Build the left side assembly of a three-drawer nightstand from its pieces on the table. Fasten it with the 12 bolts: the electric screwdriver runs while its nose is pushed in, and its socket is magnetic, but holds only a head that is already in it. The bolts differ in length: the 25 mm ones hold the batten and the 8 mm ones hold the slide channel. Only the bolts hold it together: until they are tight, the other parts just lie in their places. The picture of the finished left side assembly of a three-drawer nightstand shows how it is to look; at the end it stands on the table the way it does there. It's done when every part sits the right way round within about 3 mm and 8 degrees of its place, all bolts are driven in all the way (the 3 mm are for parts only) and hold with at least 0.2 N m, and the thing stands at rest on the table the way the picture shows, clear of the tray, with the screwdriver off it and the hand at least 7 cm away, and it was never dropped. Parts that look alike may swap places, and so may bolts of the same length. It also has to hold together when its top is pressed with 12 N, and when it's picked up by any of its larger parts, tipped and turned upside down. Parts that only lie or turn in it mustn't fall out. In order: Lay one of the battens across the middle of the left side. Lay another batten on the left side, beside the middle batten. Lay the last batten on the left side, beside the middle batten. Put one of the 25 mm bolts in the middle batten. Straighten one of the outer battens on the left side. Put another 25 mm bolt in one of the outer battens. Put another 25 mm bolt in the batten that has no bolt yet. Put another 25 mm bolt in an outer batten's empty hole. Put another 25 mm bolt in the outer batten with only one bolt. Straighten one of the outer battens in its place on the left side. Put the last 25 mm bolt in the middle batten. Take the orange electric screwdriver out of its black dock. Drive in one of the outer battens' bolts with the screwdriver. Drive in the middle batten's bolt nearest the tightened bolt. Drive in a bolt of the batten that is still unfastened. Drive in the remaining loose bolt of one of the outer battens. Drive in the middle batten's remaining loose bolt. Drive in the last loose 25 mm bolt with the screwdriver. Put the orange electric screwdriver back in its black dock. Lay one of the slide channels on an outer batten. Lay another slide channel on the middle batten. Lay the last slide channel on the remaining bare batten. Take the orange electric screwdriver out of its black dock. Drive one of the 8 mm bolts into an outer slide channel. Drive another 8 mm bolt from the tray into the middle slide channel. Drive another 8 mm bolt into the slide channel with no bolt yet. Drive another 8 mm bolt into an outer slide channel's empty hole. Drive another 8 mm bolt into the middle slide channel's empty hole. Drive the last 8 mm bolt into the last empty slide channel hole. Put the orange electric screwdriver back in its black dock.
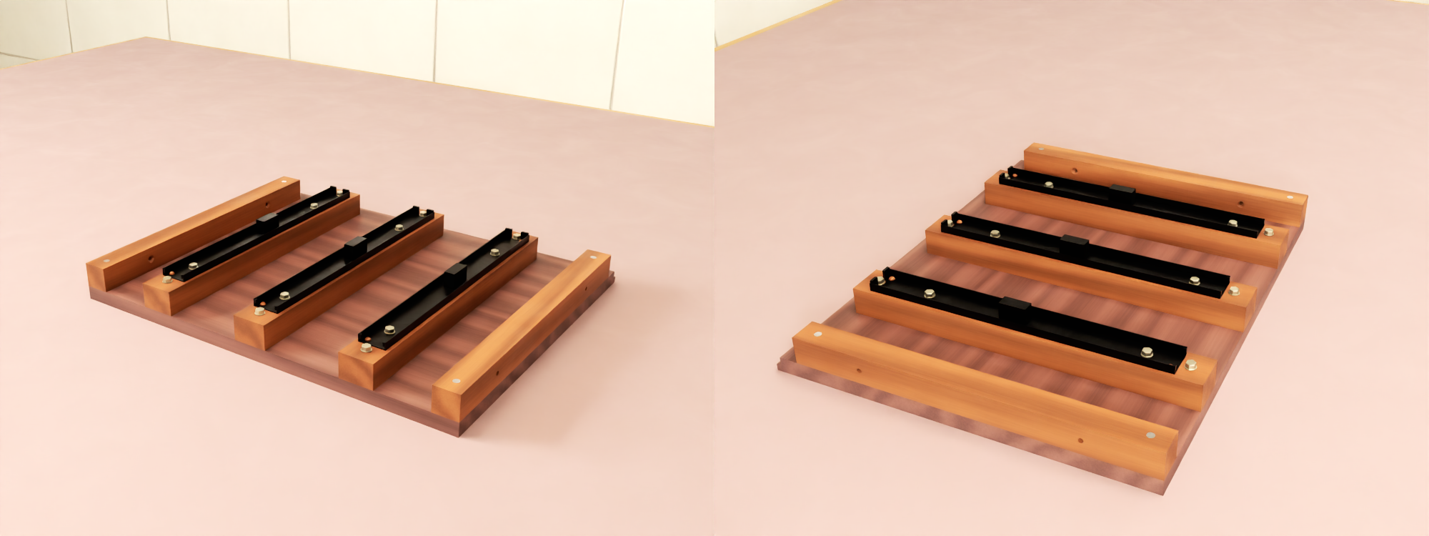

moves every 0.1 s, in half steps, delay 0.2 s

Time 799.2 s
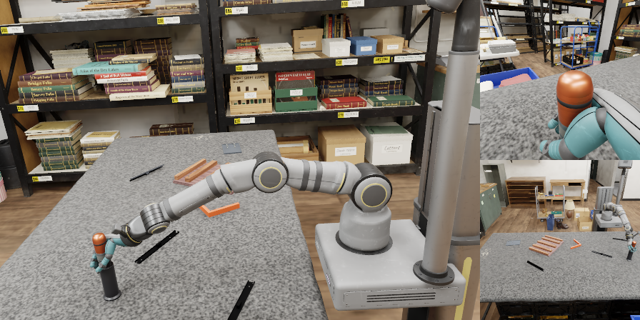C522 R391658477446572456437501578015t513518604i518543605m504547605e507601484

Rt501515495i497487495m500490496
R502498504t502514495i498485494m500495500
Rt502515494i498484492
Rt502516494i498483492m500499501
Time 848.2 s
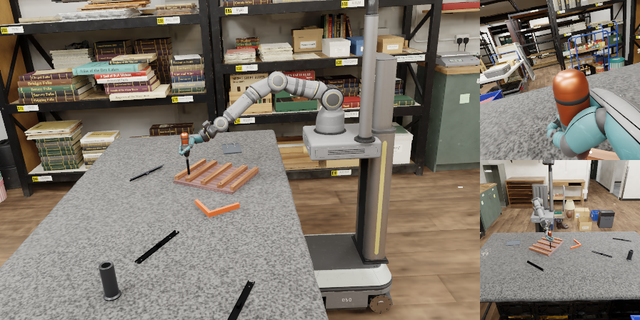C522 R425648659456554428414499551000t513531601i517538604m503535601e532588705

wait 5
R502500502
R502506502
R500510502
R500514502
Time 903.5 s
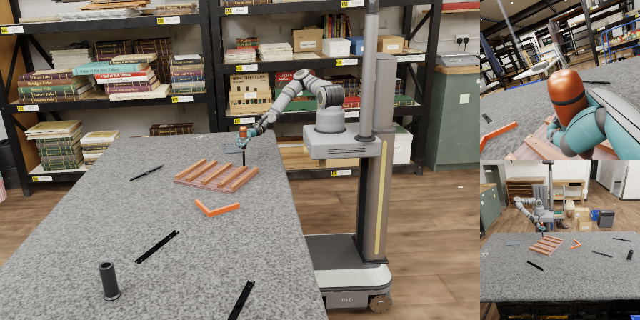C522 R489651682481543412402497519000t513531601i517538604m503535601e573598768

R492460503498504500500
R481450510500508500500
R458444519500516500500
R433442528500524500500
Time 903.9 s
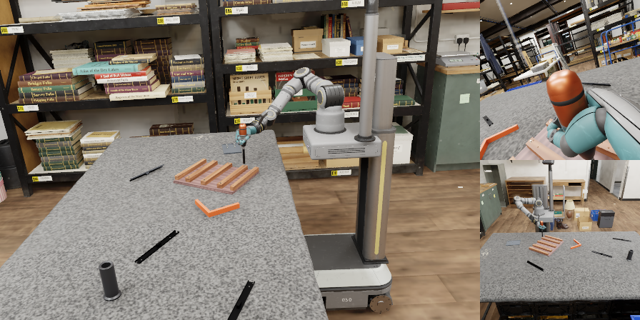C522 R489647682481542411402497520000t513531601i517538604m503535601e573596768

R410442539498532500500
R396448544498536500500
R389454549498540500500
R387458549498542500500
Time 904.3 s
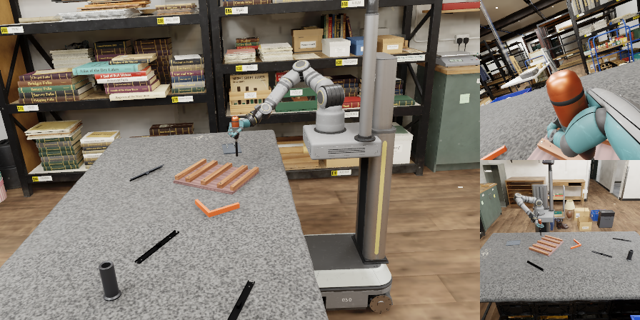C522 R478638687470542414405497532000t513531601i517538604m503535601e571586764

R385460550498544502500
R383458550500544502500
R383456548500544502500
R381456548500544502500
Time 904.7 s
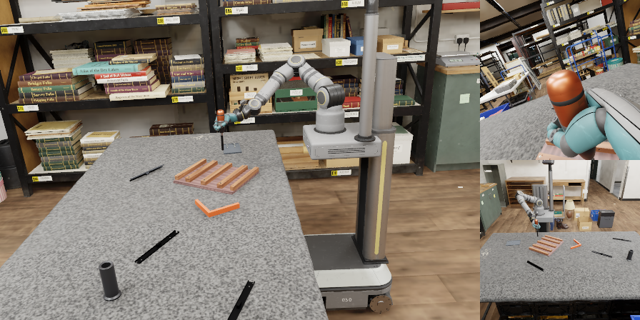C522 R460632694452540422414498552000t513531601i517538604m503535601e563578756

R387458547500542502500
R396460544500540502500
R416466538500534500500
R437474527500526500500
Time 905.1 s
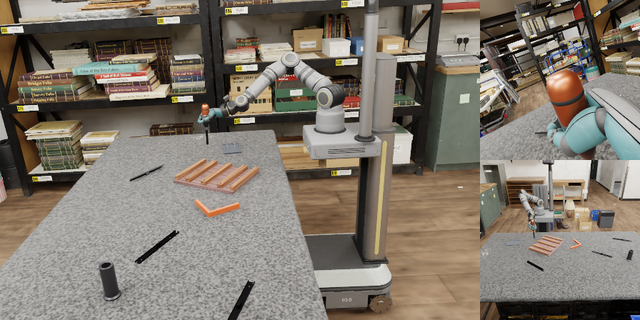C522 R442626702436540435428498569000t513531601i517538604m503535601e554573745

R460484519
hold
R493496507
hold
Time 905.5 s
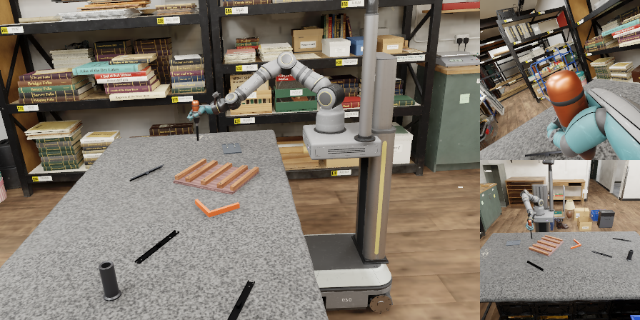C522 R431622706428539443438498578000t513531601i517538604m503535601e548572737

R500498502500502500500
hold
hold
hold
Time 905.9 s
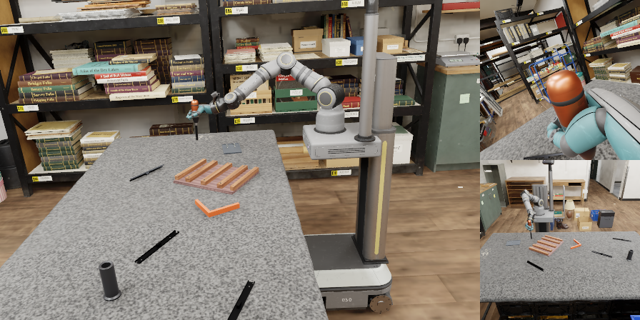C522 R431622707427539444439498579000t513531601i517538604m503535601e547572736

hold
B500503500
B501507500
B501513500
Rt504514495 B502519500
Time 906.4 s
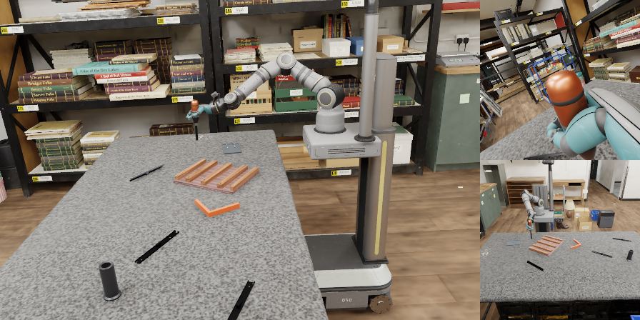C522 R431622706427539444439498579000t513531601i517538604m503535601e547572736

B502525500
B503530501
B503535501
B504540501
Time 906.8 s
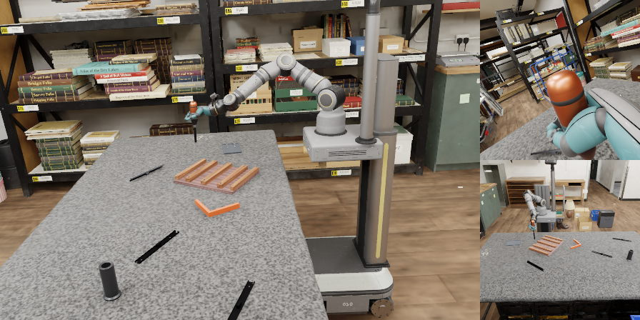C522 R430622698427539444439498579000t513531601i517538604m503535601e546572728

B504544501
B505549501
B505553500
B505558500
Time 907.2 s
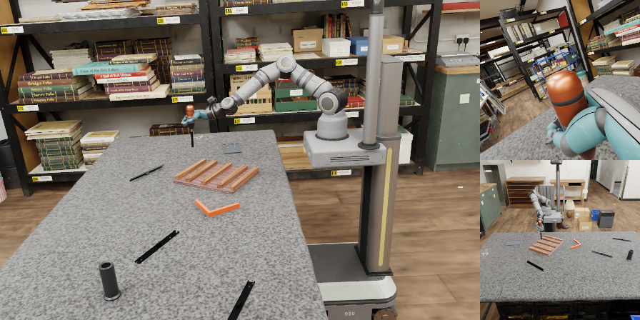C522 R428622680427539444438498579000t513531601i517538604m503535601e545572712

B506561501
B506565502
B506567501
B507570501
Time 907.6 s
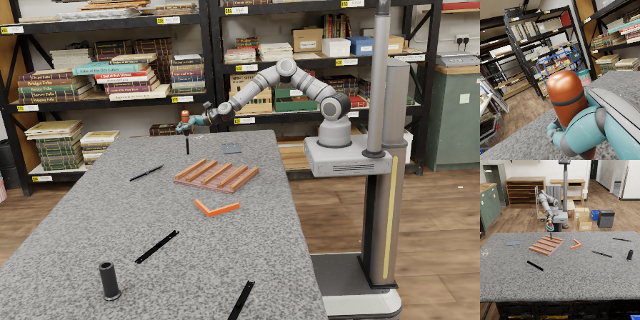C522 R425622655427539444438498579000t513531601i517538604m503535601e542572688

B507572501
B507574501
B507576501
B507577501
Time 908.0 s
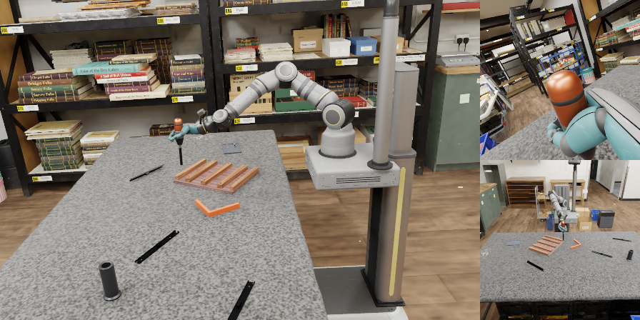C522 R421622625427539444438498579000t513531601i517538604m503535601e538572659

B507578501
B507577501
B507577502
B507577502
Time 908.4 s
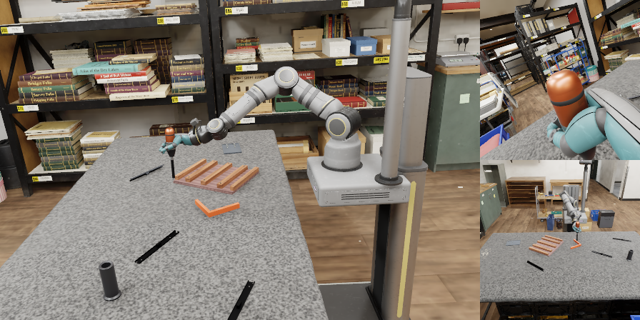C522 R418622593427539443438498578000t513531601i517538604m503535601e535572627

B507576501
B507574501
B507572501
B507570501
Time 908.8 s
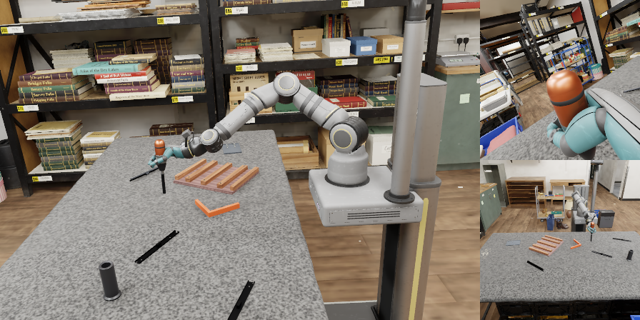C522 R415622560427539443438498578000t513531601i517538604m503535601e532572595

B507568501
Rt503515495 B506565501
B505561501
B505557501
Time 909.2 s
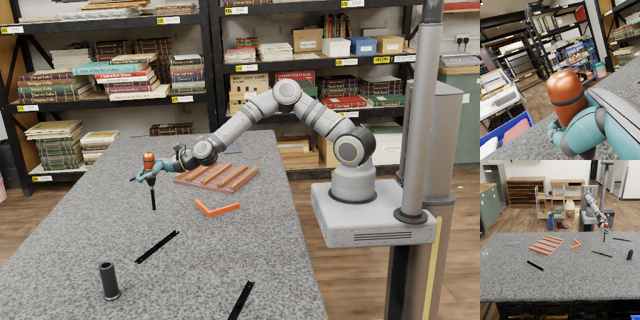C522 R412622531428539443437498578000t513531601i517538604m503535601e528572565

B505553501
B505549501
Rt504515494 B504545500
B504540500
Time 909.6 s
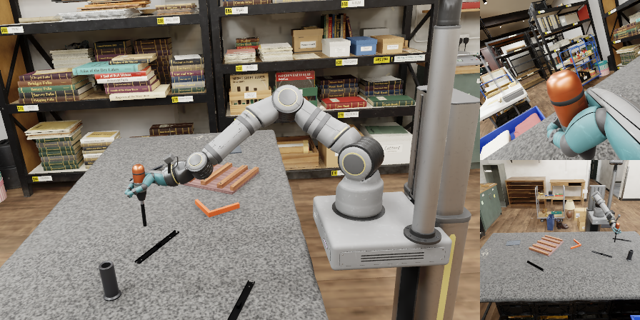C522 R410622507428539443437498578000t513531602i517538604m503535601e526572541

B504535501
B503530501
B502525500
B502519500
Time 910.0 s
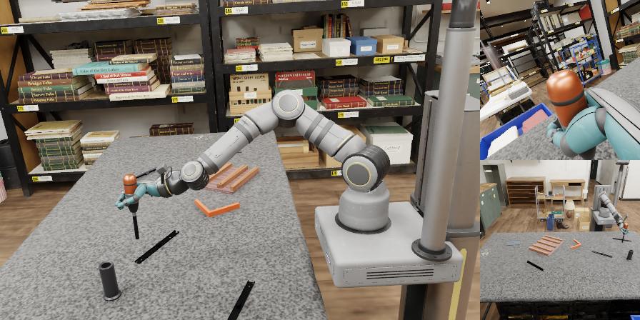C522 R408622490428539443437498578000t513531601i517538604m503535601e524572524

B501513500
B501508500
hold
hold
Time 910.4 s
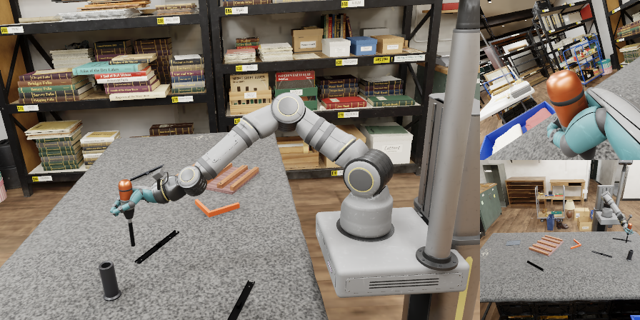C522 R407622483428539443437498578000t513531601i517538604m503535601e523572515

hold
hold
hold
hold
